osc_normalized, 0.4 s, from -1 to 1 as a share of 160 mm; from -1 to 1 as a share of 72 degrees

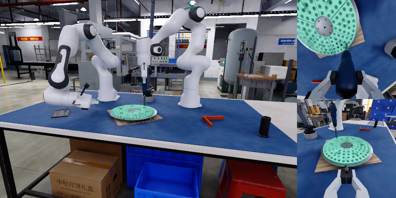R 494 -209 104, -46 87 -17, 88 47 0, 2. L 273 37 214, 0 2 -100, -97 -26 -1, 36. Camera 1406 326 380, -95 -21 -24, -22 97 1

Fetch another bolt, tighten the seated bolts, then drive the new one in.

[0.000, -0.002, 0.000, 0.000, 0.000, 0.000, 1.00, 0.163, -0.166, 0.232, 0.000, 0.000, 0.000, 0.33]
